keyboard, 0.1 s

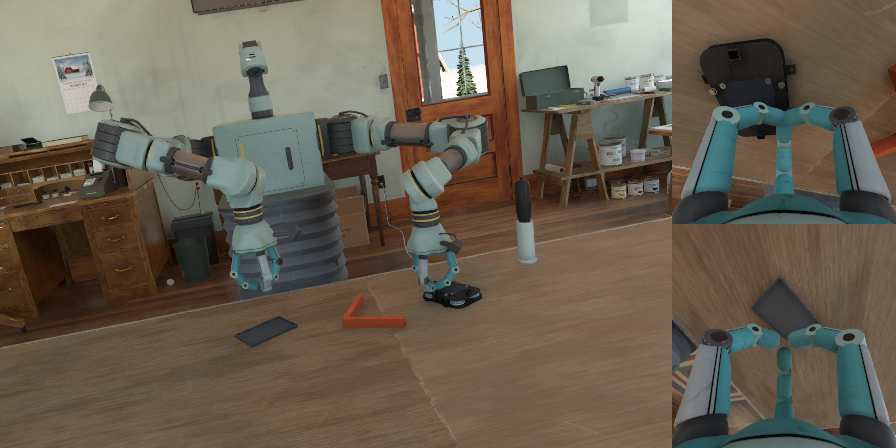R -216 388 1081, 0 100 0, -60 0 -80, 12, tips 0 -14 133, 12 7 133, -12 7 133. L 146 459 1117, 0 100 0, -50 0 -87, 0, tips 0 8 133, 7 -4 133, -7 -4 133. Base. Camera 1247, -4 24 97, 99 15 0

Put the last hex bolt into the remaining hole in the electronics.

-
